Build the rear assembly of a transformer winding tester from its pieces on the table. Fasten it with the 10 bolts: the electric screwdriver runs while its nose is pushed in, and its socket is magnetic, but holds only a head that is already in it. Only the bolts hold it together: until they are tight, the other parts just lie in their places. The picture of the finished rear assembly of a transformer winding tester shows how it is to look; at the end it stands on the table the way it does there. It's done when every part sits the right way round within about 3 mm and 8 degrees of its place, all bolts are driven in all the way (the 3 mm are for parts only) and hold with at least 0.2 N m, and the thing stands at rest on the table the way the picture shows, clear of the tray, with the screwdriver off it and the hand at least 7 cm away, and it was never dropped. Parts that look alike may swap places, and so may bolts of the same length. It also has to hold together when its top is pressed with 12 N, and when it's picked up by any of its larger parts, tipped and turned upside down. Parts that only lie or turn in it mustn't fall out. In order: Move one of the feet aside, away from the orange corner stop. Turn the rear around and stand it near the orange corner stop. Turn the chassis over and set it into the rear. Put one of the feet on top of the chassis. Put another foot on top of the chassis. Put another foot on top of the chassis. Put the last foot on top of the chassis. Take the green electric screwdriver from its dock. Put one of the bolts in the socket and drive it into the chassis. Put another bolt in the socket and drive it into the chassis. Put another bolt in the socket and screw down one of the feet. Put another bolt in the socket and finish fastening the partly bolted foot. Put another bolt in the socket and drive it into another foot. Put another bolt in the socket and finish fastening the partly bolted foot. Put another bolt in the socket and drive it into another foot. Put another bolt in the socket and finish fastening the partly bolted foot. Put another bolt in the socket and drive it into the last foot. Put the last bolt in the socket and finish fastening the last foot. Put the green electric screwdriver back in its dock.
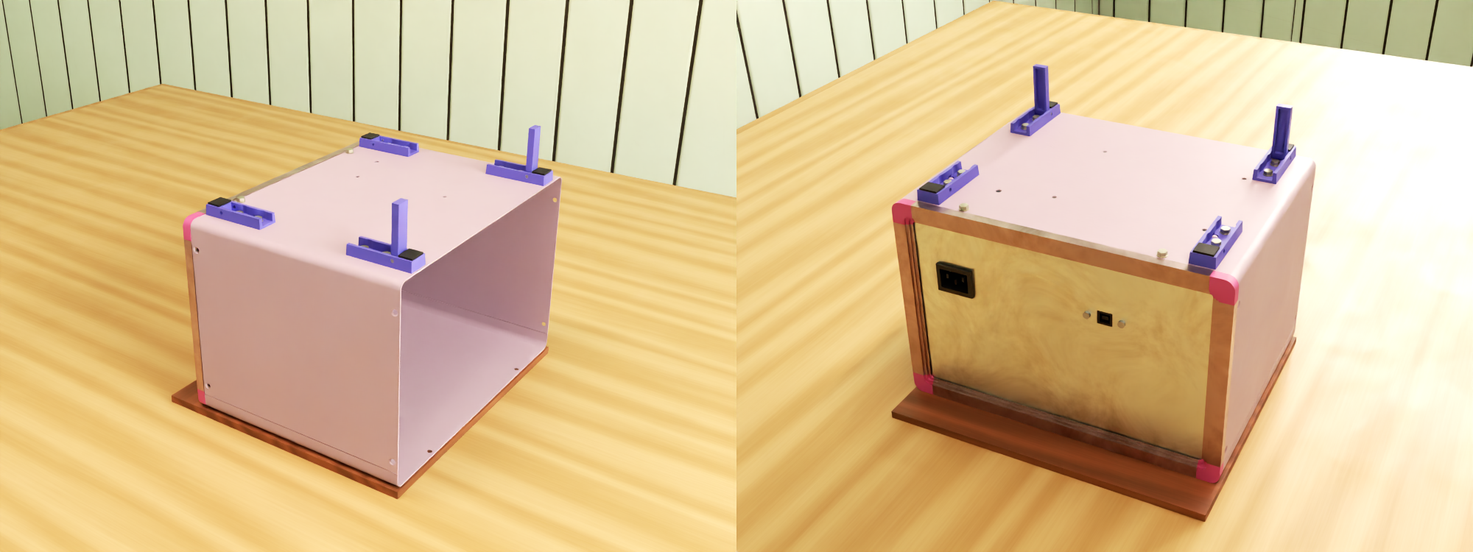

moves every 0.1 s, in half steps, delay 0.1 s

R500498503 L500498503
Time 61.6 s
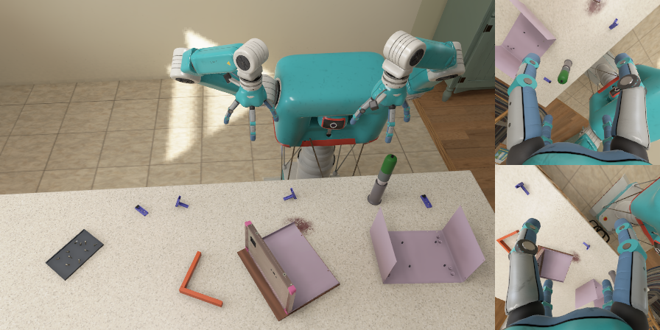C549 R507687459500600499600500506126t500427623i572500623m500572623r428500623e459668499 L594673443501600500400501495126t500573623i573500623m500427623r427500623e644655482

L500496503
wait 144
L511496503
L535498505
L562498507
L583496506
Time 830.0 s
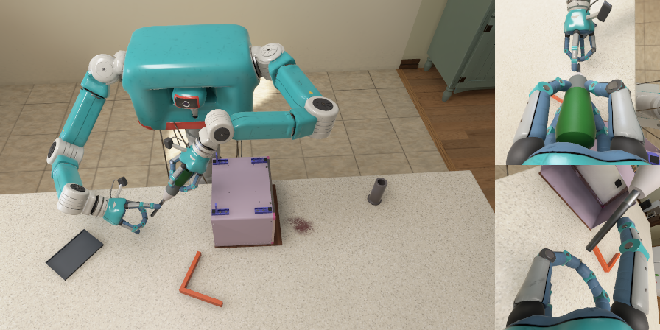C549 R429741408581558506507500400000t500495611i575500622m500506611r424500622e352732467 L456708417442578475433472568027t500523622i521500623m500482622r479500622e554679452

Li460496468m502538467r537495473
Li460496468m502538467r537495473
Li460496468m502538467r537495473
Li460496469m502538468r537495473
Li460496469m502538468r537495473
Li460496469m502538467r537495473
Li460496469m502538467r537495473
Li460496468m502538467r537495473
Li460496468m502538467r537495473
Li460496468m502538467r537495473
Li460496469m502538467r537495473
Li460496469m502538467r537495473
Li460496468m502538467r537495473
Li460496468m502538467r537495473
Li460496468m502538467r537495473
Li460496469m502538467r537495473
Rt500507494 Li460496469m502538467r537495473
Li460496468m502538467r537495473
Li460496468m502538467r537495473
Li460496468m502538467r537495473
Li460496469m502538467r537495473
Li460496469m502538467r537495473
Li460496468m502538467r537495473
Li460496468m502538467r537495473
Li460496468m502538467r537495473
Li460496469m502538467r537495473
Li460496469m502538467r537495473
Li460496469m502538468r537495473
Li460496468m502538467r537495473
Li460496468m502538467r537495473
Rm500491494 Li460496469m502538467r537495473
Li460496469m502538467r537495473
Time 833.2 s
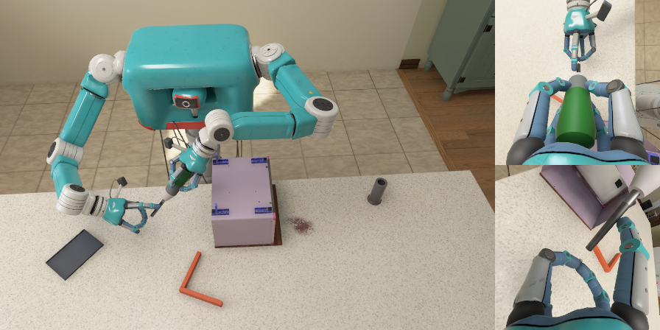C549 R429741408581558506507500400000t500495611i575500622m500506611r424500622e352731466 L456708417442578475433472568027t500523622i521500623m500482622r479500622e554679452

Li460496469m502538468r537495473
Li460496468m502538467r537495473
Li460496468m502538467r537495473
R504496501 Li460496469m502538467r537495473
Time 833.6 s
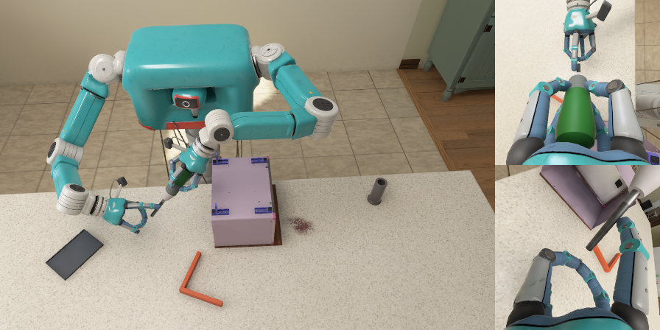C549 R429741408581558506507500400000t500495611i575500622m500506611r424500622e352731466 L456708417442578475433472568027t500523622i521500623m500482622r479500622e554679452

R508494500 Li460496469m502538467r537495473
R516492499 Li460496469m502538468r537495473
R516492499497502500500 Lt500477488i460496468m502538467r537495473
R514492500 Li460496468m502538467r537495473
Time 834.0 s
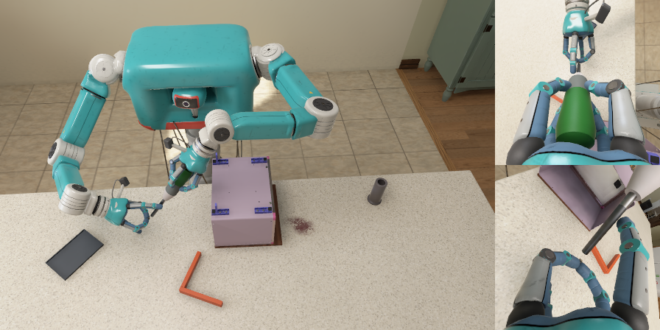C549 R431740407581558506507500400000t500495611i575500622m500506611r424500622e354731466 L456708417442578475433472568027t500523622i521500623m500482622r479500622e554679452

R511490503 Li460496469m502538467r537495473
R508490503 Li460496469m502538467r537495473
R504490504 Li460496468m502538467r537495473
R501492504 Li460496468m502538467r537495473
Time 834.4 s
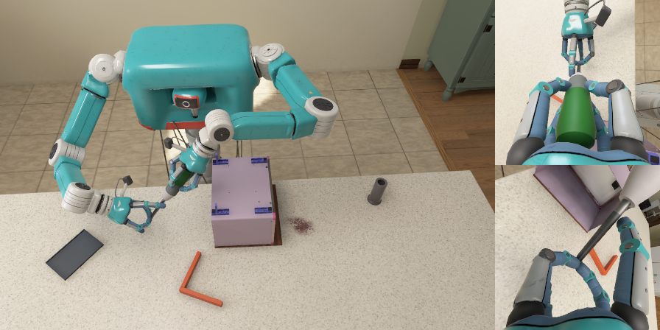C549 R433739407582558505506499400000t500495611i575500622m500506611r424500622e355731465 L456708417442578475433472568027t500523622i521500623m500482622r479500622e554679452

R500492506 Li460496469m502538468r537495473
R501494507m500491493 Li460496469m502538468r537495473
R501494507 Li460496469m502538467r537495473
R500492506 Li460496469m502538467r537495473
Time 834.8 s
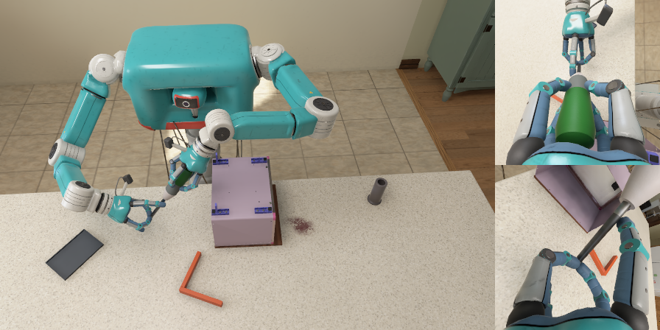C549 R433739408581558504506499400000t500495611i575500622m500506612r424500622e354731465 L456708417442578475433472568027t500523622i521500623m500482622r479500622e555678452

R500492506 Li460496468m502538467r537495473
Li460496468m502538468r537495473
R503494506 Li460496469m502538468r537495473
Li460496469m502538467r537495473
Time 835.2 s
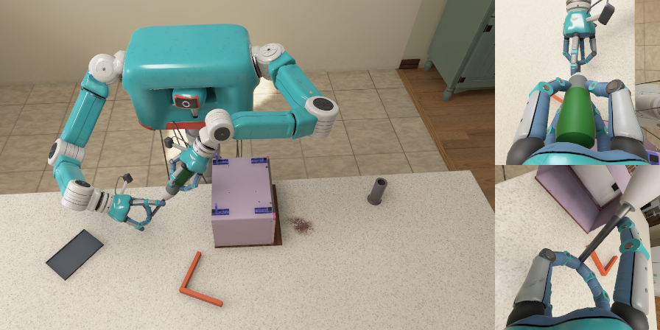C549 R433738409581558504506499400000t500495611i575500622m500506612r424500622e354731465 L456708417442577475433472568027t500523622i521500623m500482622r479500622e555678452

R503494503 Li460496469m502538467r537495473
R503494500 Li460496468m502538467r537495473
R503492500 Li460496468m502538467r537495473
R503492503496506499500 Li460496469m502538468r537495473
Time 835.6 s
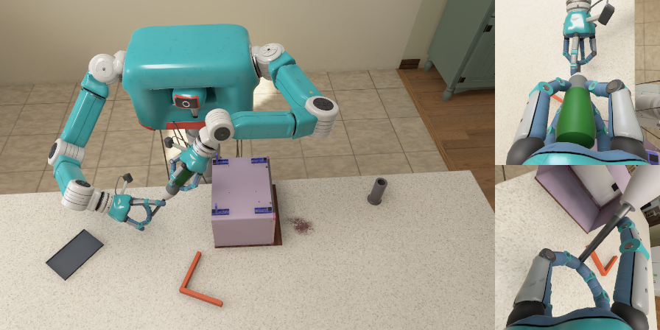C549 R433738409581558504506499400000t500495611i575500622m500506612r424500622e354731465 L456708417442578475433472568027t500523622i521500623m500482622r479500622e555678452

R503494503486518494500 Li460496469m502538468r537495473
R501496504479526493500 Li460496469m502538468r537495473
R503496506478528491500t500506495m500490492 Li460496468m502538468r537495473
R501494504478530491500 Li460496469m502538468r537495473
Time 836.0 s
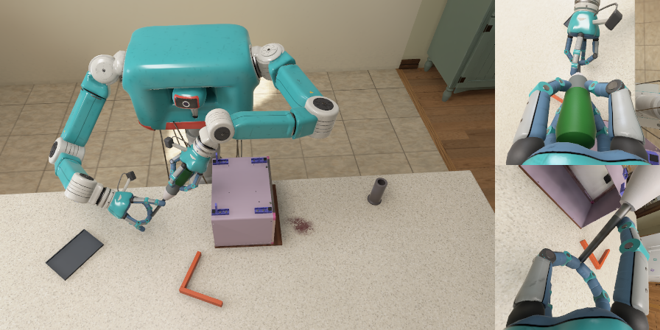C549 R433738408583555487492489401000t500495611i575500622m500506612r424500622e351735470 L456708417442578475433472568027t500523622i521500623m500482622r479500622e555678452

R501494504476530490500 Li460496469m502538468r537495473
R503494506476528490500 Li460496469m502538468r537495473
R503496506478526491500 Li460496469m502538468r537495473
R501496504485520493500 Li460496469m502538468r537495473
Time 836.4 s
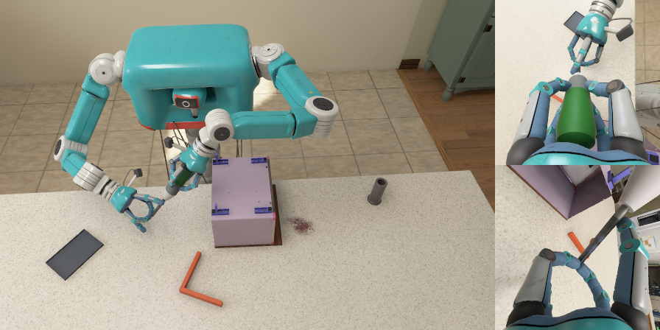C549 R433738408581545462471474408000t500495611i575500622m500506612r424500622e349742481 L456708417442577475433472568027t500523622i521500623m500482622r479500622e555678452

R501498501493510496500 L499498501i460496469m502538468r537495473
R500498500 Li460496469m502538468r537495473
Li460496469m502538468r537495473
Li460496469m502538468r537495473
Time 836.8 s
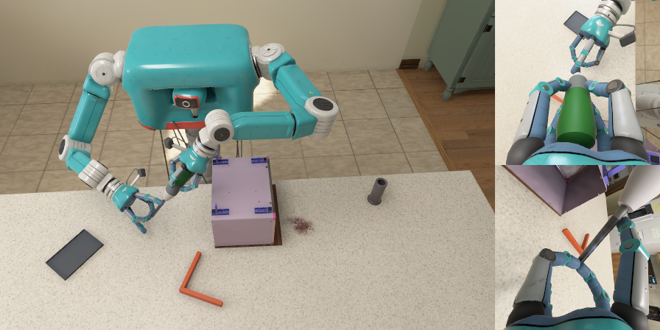C549 R433738408579541454464470411000t500495610i575500622m500506612r424500622e350746485 L456708417442578475433472568027t500523622i521500623m500482622r479500622e555679452

Li460496469m502538468r537495473
Rt500505496 Li460496469m502538468r537495473
Rm500489491 Li460496469m502538468r537495473
Li460496469m502538468r537495473
R500498503 Li460496469m502538468r537495473
R499500501 Li460496469m502538468r537495473
Li460496468m502538467r537495473
Li460496468m502538467r537495473
Li460496469m502538467r537495473
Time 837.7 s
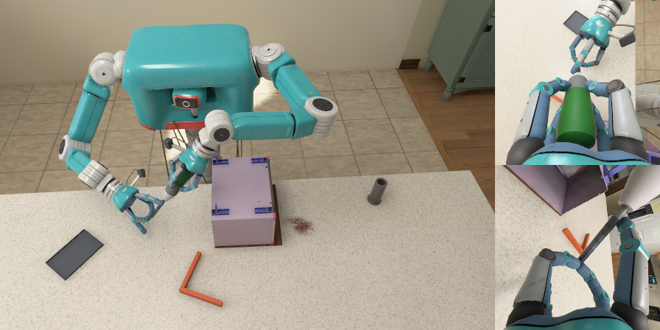C549 R433739408579541454464470411000t500495610i575500622m500506612r424500622e350746486 L456708417442578475432472568027t500523622i521500623m500482622r479500622e554679452

Li460496469m502538467r537495473
Li460496469m502538468r537495473
Lt500477487i460496468m502538467r537495472
R501496501 Li460496468m502538467r537495473
R503494503 Li460496469m502538467r537495473
